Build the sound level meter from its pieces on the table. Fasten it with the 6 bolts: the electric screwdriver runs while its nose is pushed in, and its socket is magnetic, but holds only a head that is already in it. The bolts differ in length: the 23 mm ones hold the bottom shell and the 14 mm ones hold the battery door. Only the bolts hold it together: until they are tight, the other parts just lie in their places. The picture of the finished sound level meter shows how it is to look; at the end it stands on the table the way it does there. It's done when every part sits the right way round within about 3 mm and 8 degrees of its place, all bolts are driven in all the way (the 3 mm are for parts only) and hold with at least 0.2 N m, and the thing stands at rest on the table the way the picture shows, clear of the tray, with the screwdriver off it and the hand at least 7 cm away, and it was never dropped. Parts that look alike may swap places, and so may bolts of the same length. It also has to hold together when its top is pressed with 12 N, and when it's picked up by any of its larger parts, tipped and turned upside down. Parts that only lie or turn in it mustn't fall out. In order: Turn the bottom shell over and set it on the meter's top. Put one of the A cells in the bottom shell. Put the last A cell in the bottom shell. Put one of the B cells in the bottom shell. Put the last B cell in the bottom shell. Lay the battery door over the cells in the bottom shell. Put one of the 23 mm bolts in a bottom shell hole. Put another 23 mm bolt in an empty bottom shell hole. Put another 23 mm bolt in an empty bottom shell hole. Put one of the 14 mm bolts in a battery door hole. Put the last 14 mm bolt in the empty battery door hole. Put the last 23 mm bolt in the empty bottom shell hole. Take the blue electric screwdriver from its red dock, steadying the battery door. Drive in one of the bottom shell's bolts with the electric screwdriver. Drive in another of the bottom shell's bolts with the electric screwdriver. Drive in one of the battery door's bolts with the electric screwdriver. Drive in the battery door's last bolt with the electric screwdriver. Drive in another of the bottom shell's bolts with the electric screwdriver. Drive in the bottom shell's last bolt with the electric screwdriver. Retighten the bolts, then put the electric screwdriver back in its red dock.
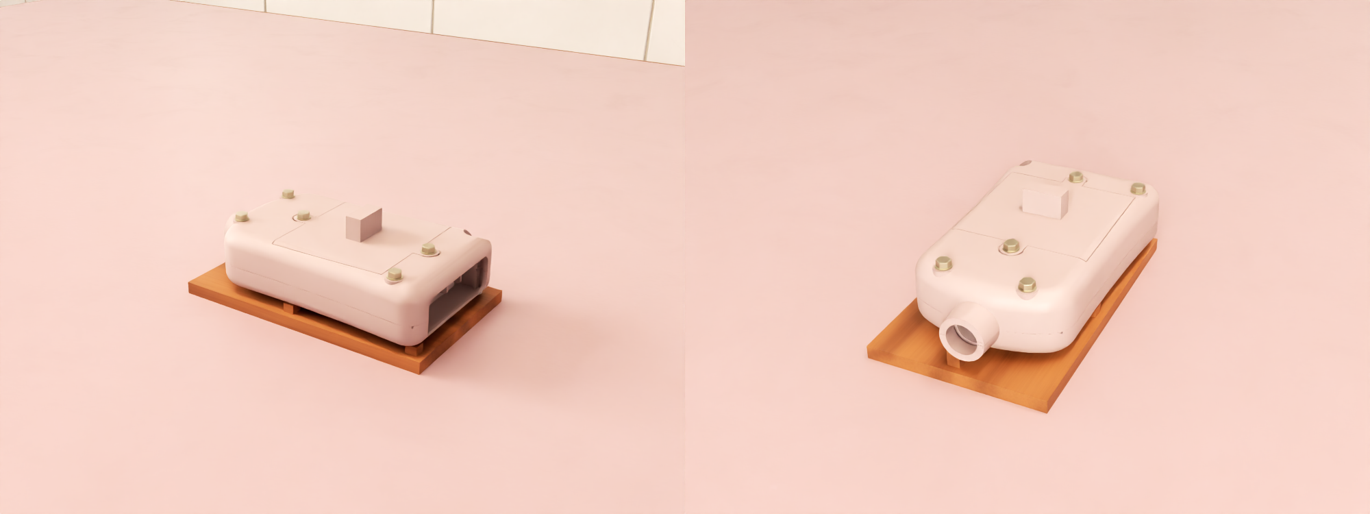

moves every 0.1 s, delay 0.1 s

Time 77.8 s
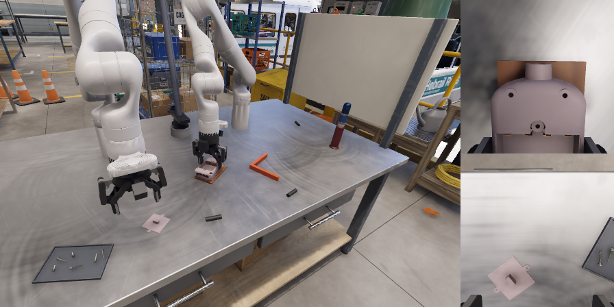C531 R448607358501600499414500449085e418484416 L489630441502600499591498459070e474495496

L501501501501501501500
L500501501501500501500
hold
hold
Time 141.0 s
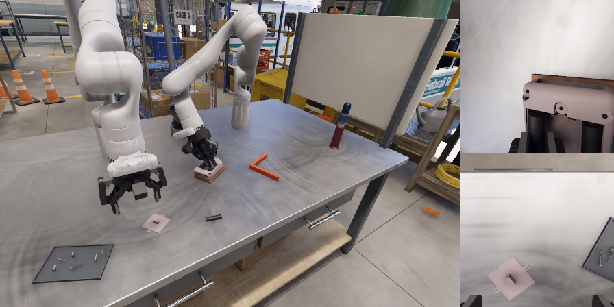C531 R448607358501600499414500449085e418484416 L490626438544588480422548539012e518509466

L500501500
hold
L500500499
hold
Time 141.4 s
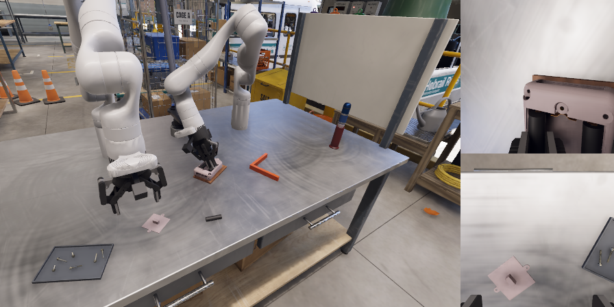C531 R448607358501600499414500449085e418484416 L490627438543588478421548538012e519508467

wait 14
L500500500500500500514
L500500500500500500505
hold
hold
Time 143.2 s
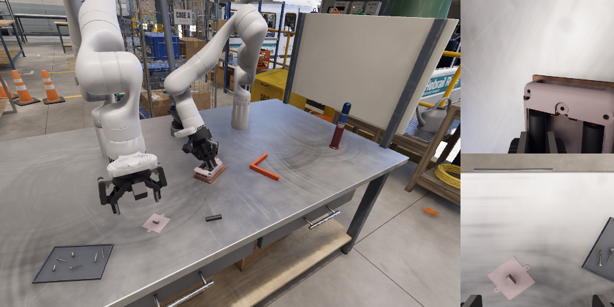C531 R448607358501600499414500449085e418484416 L490627437543588478421548538027e519508467

hold
hold
hold
L499498501
L498496501
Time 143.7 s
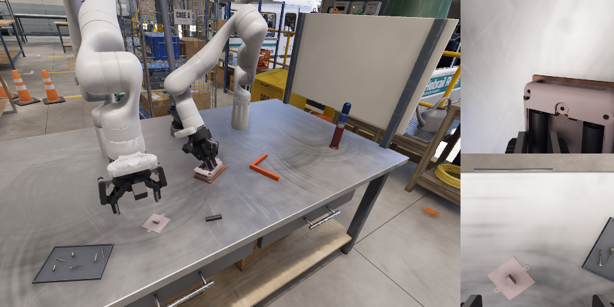C531 R448607358501600499414500449085e418484416 L490626438543588478421548538018e519508467

L496492502
L495489503
L494488503
L495491502
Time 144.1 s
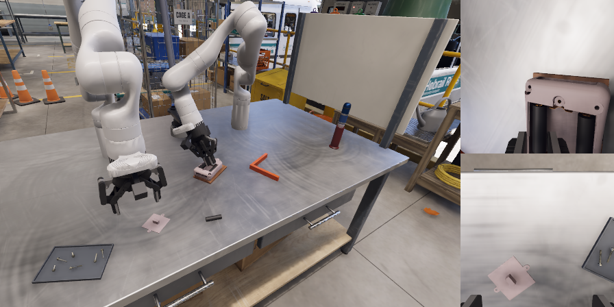C531 R448607358501600499414500449085e418484416 L488623439543588478421548538018e518506469

L497495501
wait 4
L500500500
hold
hold
hold
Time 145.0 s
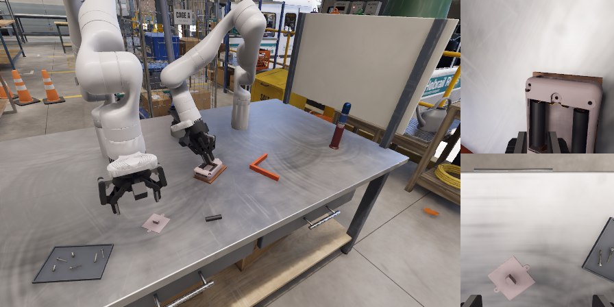C531 R448607358501600499414500449085e418484416 L487621439543588478421548538018e518505470

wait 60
R501500500500500500460 L500500500500500500540
R502497500500499500460 L501497500500500500540
R503493501500498500460 L501492500500500500540
R506490503500495500500 L502482500500499500535
R510490504500491500460 L504473501
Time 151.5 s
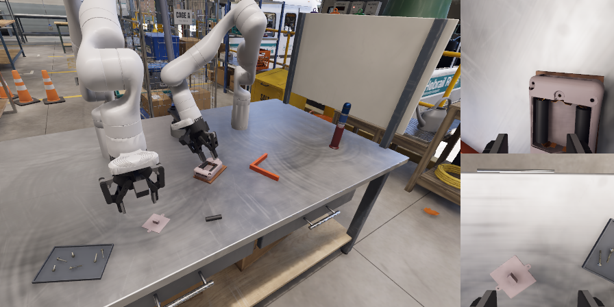C531 R449604358501600499416500446045e418483416 L488617439543588478421548538063e518503471

R516492507500488500480 L509464503500497501500
R520493509500485500500 L515458506501494501500e521477520
R522495512500483500500 L522456510501491502500
R522498512500482500500 L528458514501489502500
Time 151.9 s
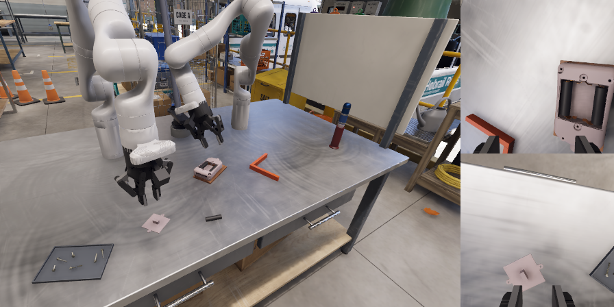C531 R457601362501600499429500429025e419483418 L494600442543589482417546532062e527493480

R522499510500482500500 L533462515501487503500
R522500510500482500500 L537467514502486503500
R522501510500482500500 L541470514502485503500
R522503511500482500500 L543472516501484503500
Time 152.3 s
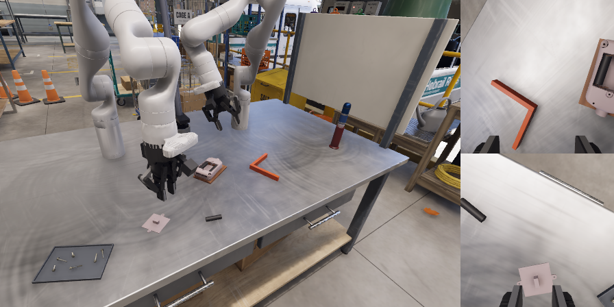C531 R467601366501600499451500413025e422484418 L509585447541591491411542515062e539482494

R521504511500482500500 L544474518501483504500
R520506510500482500500 L544477521501483504500
R520507510500482500500 L545480523501482504500
R521508511500483500500 L545483524501482504500e519488539
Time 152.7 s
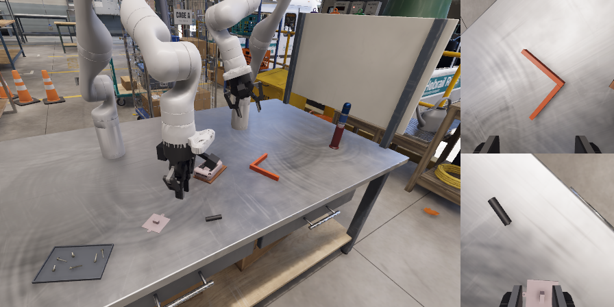C531 R475603369501600499473500404025e425486417 L526576455537593500407537495062e547476507

R521510511500482500500 L545485524500482504500
R521512511500482500500 L545487523500482504500
R521515510500482500500 L546489522499482504500
R523519510500482499500 L546490520499481504500
